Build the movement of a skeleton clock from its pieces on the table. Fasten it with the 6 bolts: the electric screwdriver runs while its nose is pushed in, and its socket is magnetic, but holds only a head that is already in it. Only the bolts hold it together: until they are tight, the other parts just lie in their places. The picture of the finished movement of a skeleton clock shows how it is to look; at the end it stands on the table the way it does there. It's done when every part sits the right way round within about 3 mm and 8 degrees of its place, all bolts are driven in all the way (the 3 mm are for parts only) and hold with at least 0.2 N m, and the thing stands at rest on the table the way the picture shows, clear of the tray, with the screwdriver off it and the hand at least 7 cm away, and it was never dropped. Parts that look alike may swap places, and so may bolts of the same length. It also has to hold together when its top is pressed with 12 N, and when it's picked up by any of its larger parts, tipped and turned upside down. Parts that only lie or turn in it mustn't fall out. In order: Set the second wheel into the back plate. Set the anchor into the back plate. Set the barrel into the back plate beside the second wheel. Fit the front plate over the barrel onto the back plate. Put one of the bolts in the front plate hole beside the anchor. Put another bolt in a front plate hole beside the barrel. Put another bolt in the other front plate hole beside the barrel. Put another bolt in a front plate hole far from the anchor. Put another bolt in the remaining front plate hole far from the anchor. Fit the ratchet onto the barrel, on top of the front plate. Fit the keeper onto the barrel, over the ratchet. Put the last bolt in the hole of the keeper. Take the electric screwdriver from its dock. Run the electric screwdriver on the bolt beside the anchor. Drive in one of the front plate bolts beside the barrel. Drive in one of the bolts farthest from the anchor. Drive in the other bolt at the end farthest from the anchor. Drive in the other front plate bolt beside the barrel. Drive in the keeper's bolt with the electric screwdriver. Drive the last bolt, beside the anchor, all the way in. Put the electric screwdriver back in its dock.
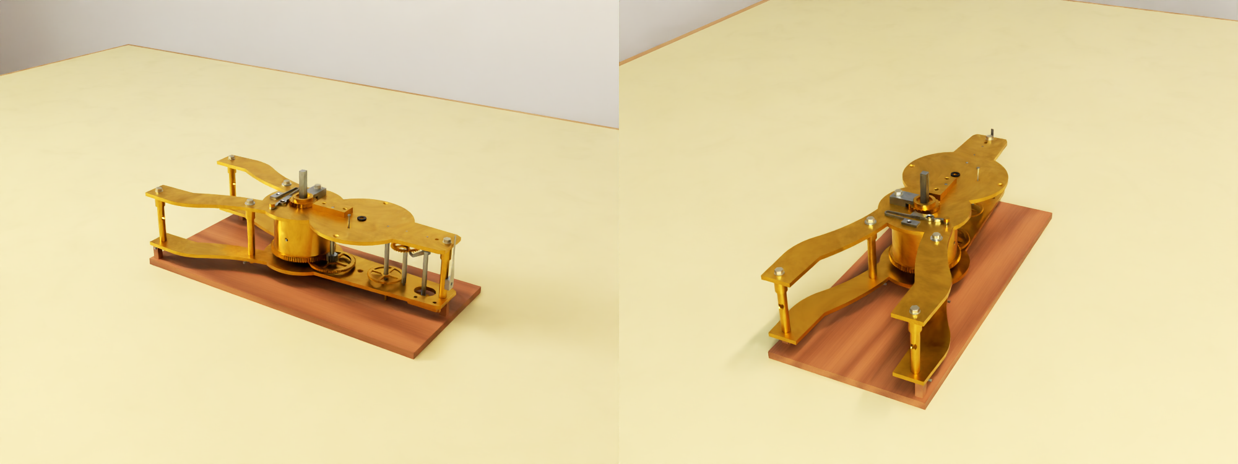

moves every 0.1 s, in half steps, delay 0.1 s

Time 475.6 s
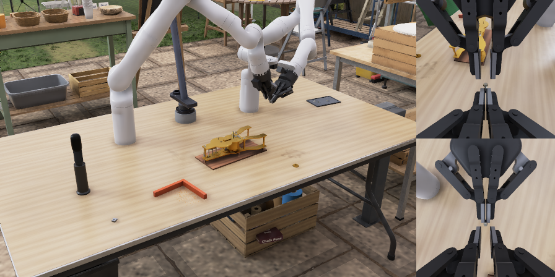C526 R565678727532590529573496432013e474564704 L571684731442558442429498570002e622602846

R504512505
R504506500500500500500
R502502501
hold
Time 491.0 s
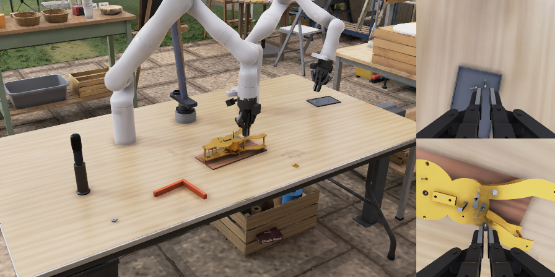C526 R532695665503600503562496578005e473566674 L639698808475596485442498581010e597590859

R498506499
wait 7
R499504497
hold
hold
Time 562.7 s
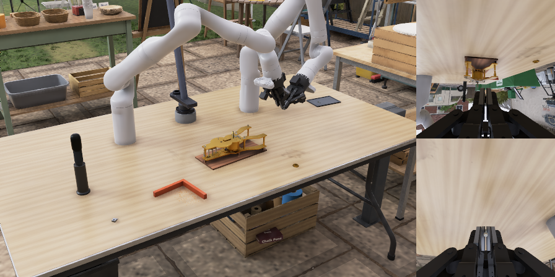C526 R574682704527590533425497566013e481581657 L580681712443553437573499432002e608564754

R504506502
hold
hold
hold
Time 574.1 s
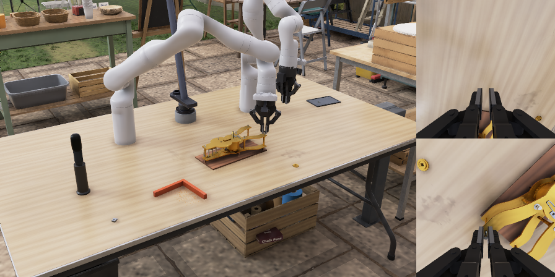C526 R555695668496600499401497516006e483586654 L580676712499600496573498431010e543544757

hold
hold
hold
hold
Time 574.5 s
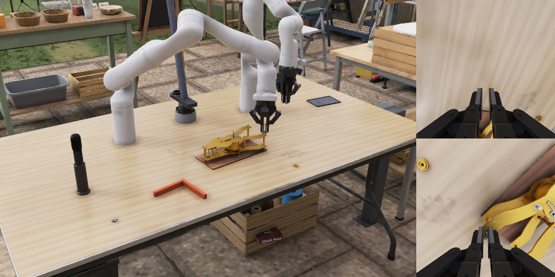C526 R555695668496600499401497516006e483586654 L580676712499600496573498431010e543544757

R498504499
hold
R496506498
hold
hold
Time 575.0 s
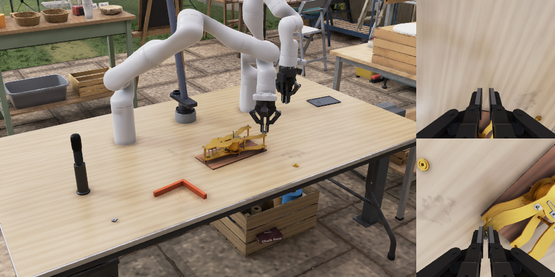C526 R555695668497600499401497516006e483586654 L580676712499600496573498431010e543544757

R498504499
hold
R501504498
hold
hold
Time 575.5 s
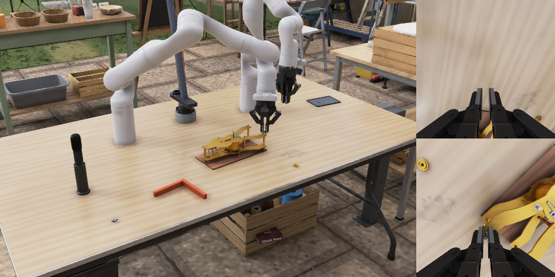C526 R555695668496600499401497516006e483586654 L580676712499600496573498431010e543544757

R500506500
R499506502
hold
hold
R496504503
R497504501
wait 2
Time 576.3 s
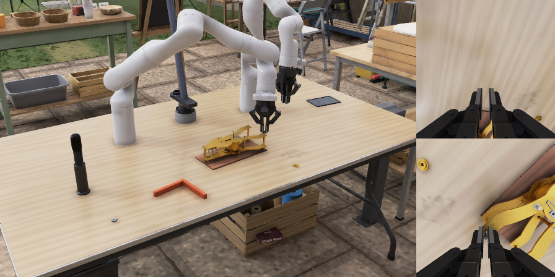C526 R555695668497600499401497516006e483586654 L580676712499600496573498431010e543544757

R501504498
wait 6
R498504499
R496504498
hold
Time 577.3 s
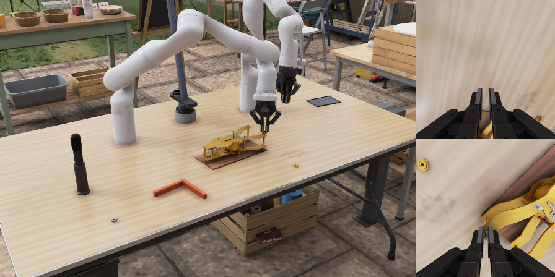C526 R555695668497600499401497516006e483586654 L580676712499600496573498431010e543544757

hold
hold
R499506497
R501506498
hold
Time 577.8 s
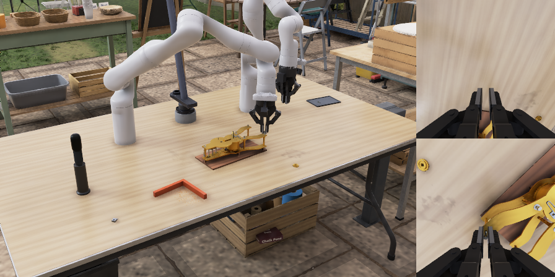C526 R555695668497600499401497516006e483586654 L580676712499600496573498431010e543544757

hold
R502504501
R499504502
hold
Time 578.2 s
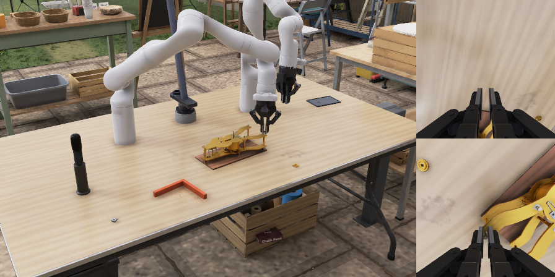C526 R555695668496600499401496516006e483586654 L580676712499600496573498431010e543544757

hold
R497506501
hold
R496506498
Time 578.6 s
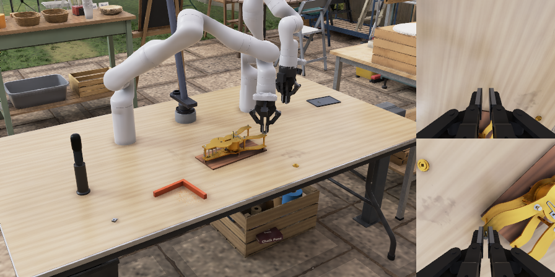C526 R555695668497600499401497516006e483586654 L580676712499600496573498431010e543544757

hold
R498504499
hold
R500504500
hold
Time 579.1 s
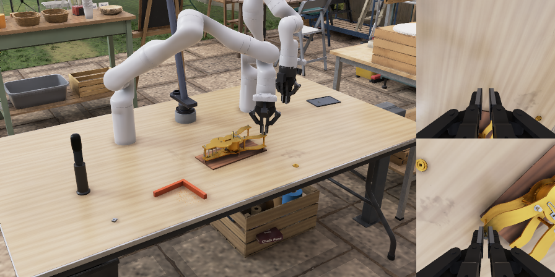C526 R554696668496600499401496516006e483586654 L580676712499600496573498431010e543544757

hold
hold
hold
hold
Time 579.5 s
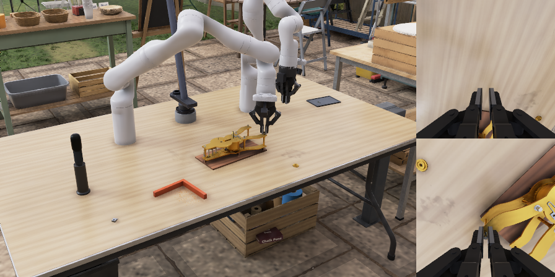C526 R554696668496600499401496516006e483586654 L580676712499600496573498431010e543544757

R500502500
hold
R502504501
R502504501
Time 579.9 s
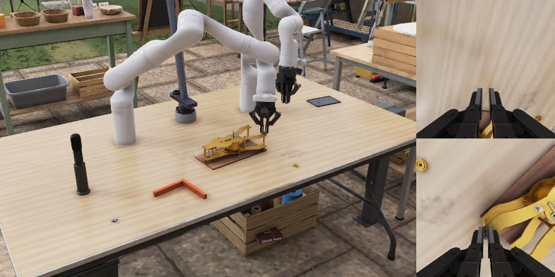C526 R554696668496600499401496516006e483586654 L580676712499600496573498431010e543544757

hold
R501502498
hold
hold
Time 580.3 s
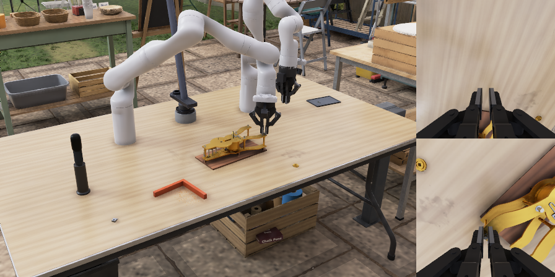C526 R555696667496600499401496516006e483587654 L580676712499600496573498431010e543544757

hold
hold
hold
hold
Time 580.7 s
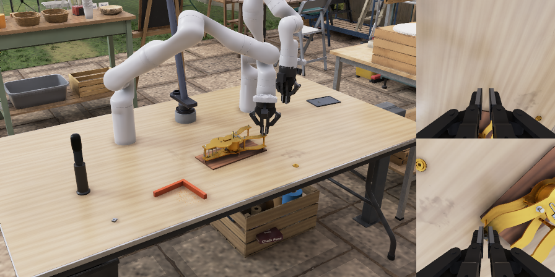C526 R555697667496600499401496516006e483587654 L580676712499600496573498431010e543544757

hold
hold
hold
hold
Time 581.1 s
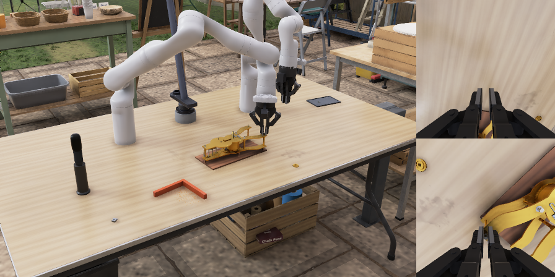C526 R555697667496600499401496516006e483587654 L580676712499600496573498431010e543544757

hold
hold
hold
hold
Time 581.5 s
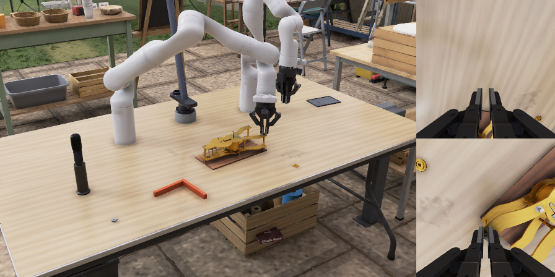C526 R555697667496600499401496516006e483587654 L580676712499600496573498431010e543544757

hold
hold
hold
hold
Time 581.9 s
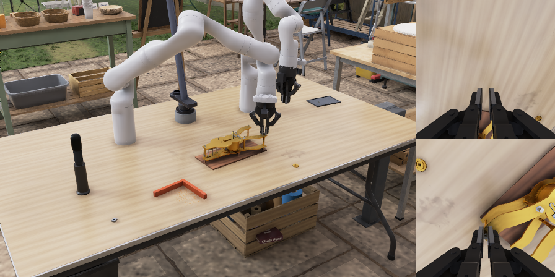C526 R555697667496600499401496516006e483587654 L580676712499600496573498431010e543544757

hold
hold
hold
hold
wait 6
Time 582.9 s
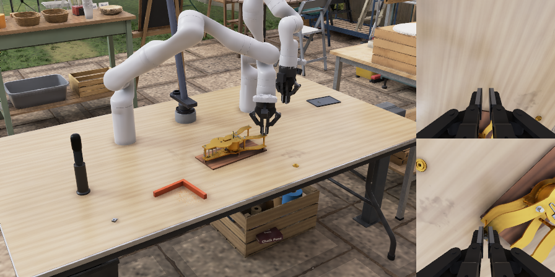C526 R555697667496600499401496516006e483586654 L580676712499600496573498431010e543544757

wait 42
R502500501500500500514
R502500501500500500505
hold
hold
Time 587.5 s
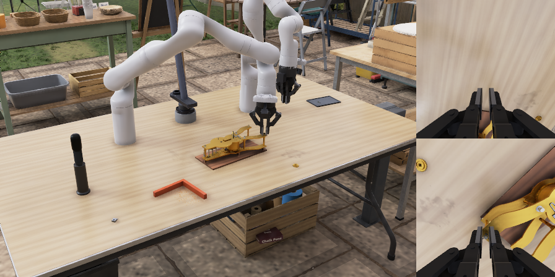C526 R555696667496600499401496516020e483587654 L580676712499600496573498431010e543544757

hold
hold
R498498499
R498492499
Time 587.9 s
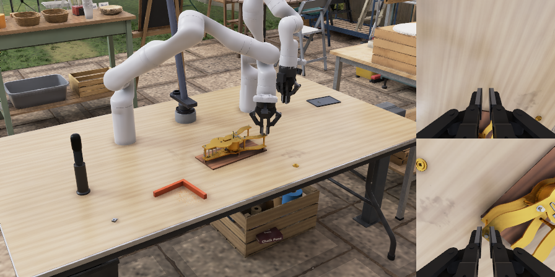C526 R555697667496600499401496516011e483587654 L580676712499600496573498431010e543544757

R498482499
R497468501
R493462496500500500508 L499502497502502501510
R480466483503500499500 L500506487502506501500e491506477
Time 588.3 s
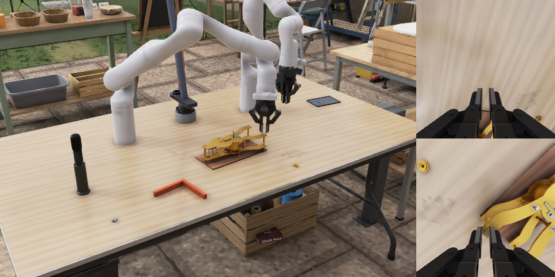C526 R554693667496600499401496516011e482585654 L580676712499600496573498431010e543544757

R463478463 L501510471500512500500
R448490444504502500500e446480452 L501516451500520500500
R433500438507502499500 L499520432500528500500
R422506430507504499500 L500526414500534500500
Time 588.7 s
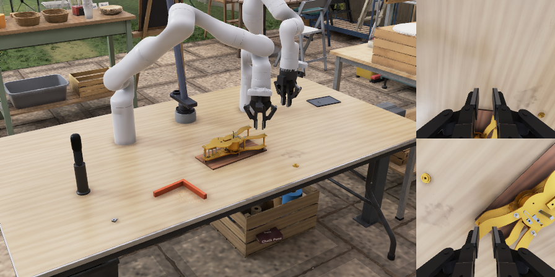C526 R545688659497600502401496516019e470579645 L580678704498600497564499423020e542548745

R421504432507504499500 L503528404498538499500
R421506431507502499500 L503534404500540500500
R423510428507502499500 L502534402500540500500
R422510425507502499500 L501532399497540501500
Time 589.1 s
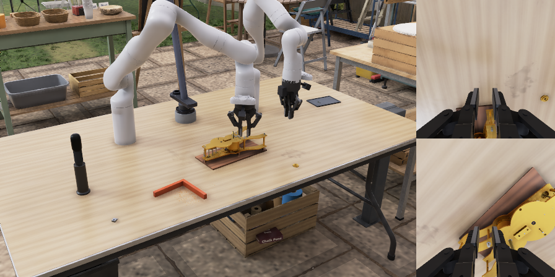C526 R528689644498600506402497518019e454574635 L580685684498600499540499408020e543557727

R419510426507504499500 L500528396497540501500
R419510426507504499500 L499528398498540499500
R420512429507502499500e423508457 L497532397498540499500
R419512426507502499500 L498534400497540501500
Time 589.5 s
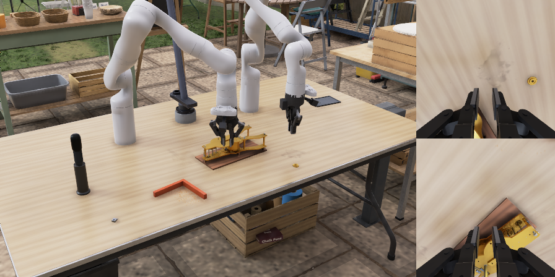C526 R514691630499599511402497520019e441574629 L580690666498600499515499401020e545565716

R416514427507502499500 L500534405499538502500
R416510422506504501500 L502526413498534499500
R418510423506504501500 L504520428498530499500
R419512426507502499500 L504514450497520501500
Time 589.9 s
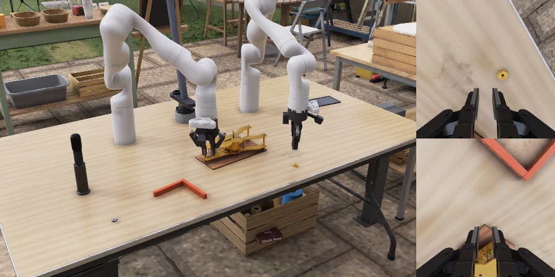C526 R494694612500599516402496522019e421577619 L580698644497600500484499401020e550579701

R415514429507502499500 L504510471499512502500
R414512430505504498500
R417510430505504498500e431528477 L502500496
R420512429507502499500
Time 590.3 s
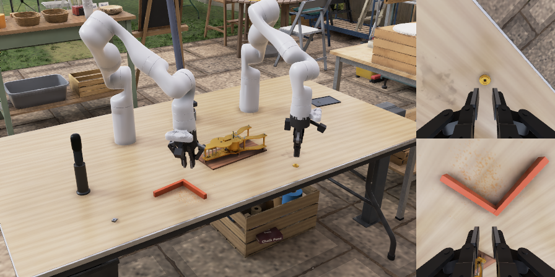C526 R476697597502598521403497524019e405582614 L580699639497600500476499403020e552582699

R423512431507502499500
R425514432505504498500
R423516431504504500500
R422514425506502501500
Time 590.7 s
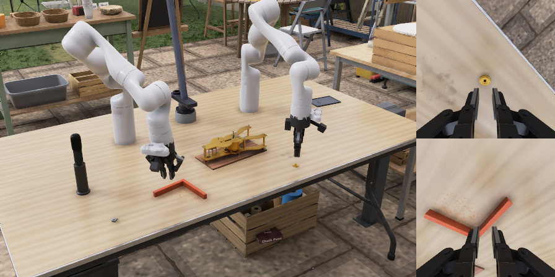C526 R461699584504597525403497525019e396588611 L580699639497600499476499403020e552582699

R421510423507502499500
R417510425505504498500
R417510430505502498500
R418508432505502498500
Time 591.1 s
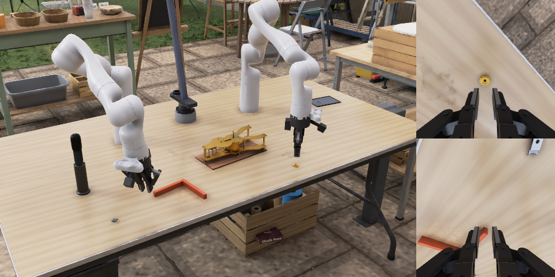C526 R442702567505595530404497527019e388600606 L580699639497600499476498403020e552582699

R422508434505502498500
R431508442504502500500
R446508452504502500500
R464506465
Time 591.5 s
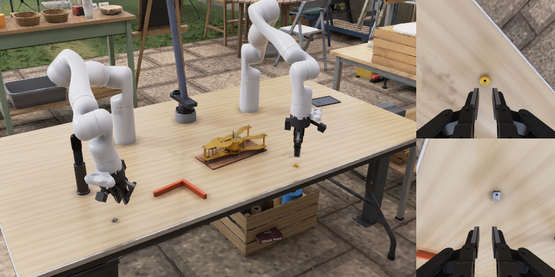C526 R427703555507594533404498528019e386608602 L580699639497600499476498403020e552582699

R478506477502502501500
R492502489
hold
hold
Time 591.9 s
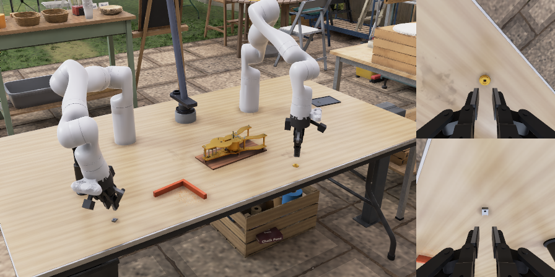C526 R421704549508593535404497529019e388614600 L580699638497600499476498403020e552582699

hold
hold
hold
hold
hold
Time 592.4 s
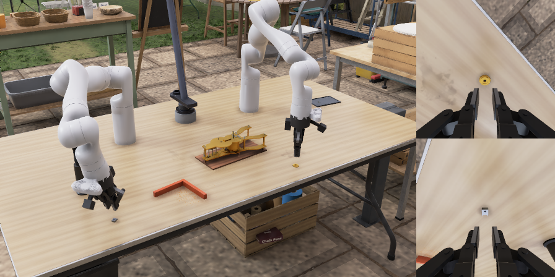C526 R421704549508594535404497529019e388614600 L580699638497600499476498403020e552582699

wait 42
L500504500
L500510500
L501520503
L502528501499498497500
L502532501
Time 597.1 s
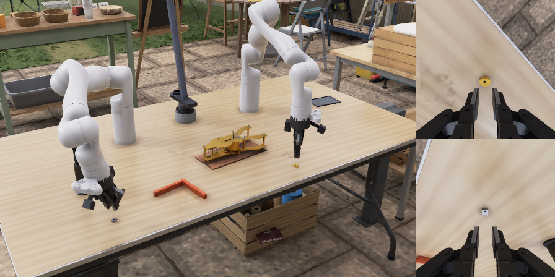C526 R421704549508594535404497529019e388614600 L580702639497600499476498403020e552584698

L498534499
L502526501
L500520500e495512493
L500516500
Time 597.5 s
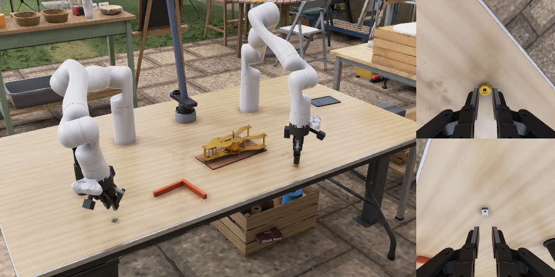C526 R422704549508594535404497529019e388614600 L580708639498600499477499403020e552586696

L497514501
L500508500
L500504500
hold
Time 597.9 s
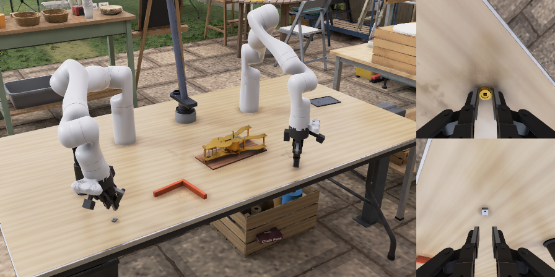C526 R421704549508594535404497529019e388614600 L580711639498600499477498403020e551588695

hold
L500502500500500500480
hold
hold
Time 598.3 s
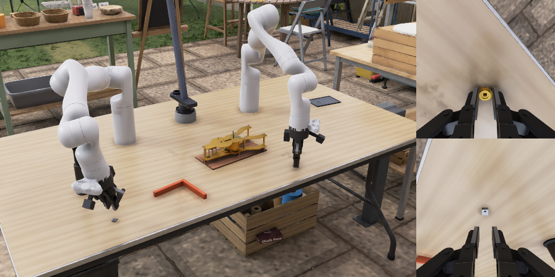C526 R421704549508594535404497529019e388614600 L580711639498600499477498403019e551588695

L500502500
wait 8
L500500500
L500496500
L498488499
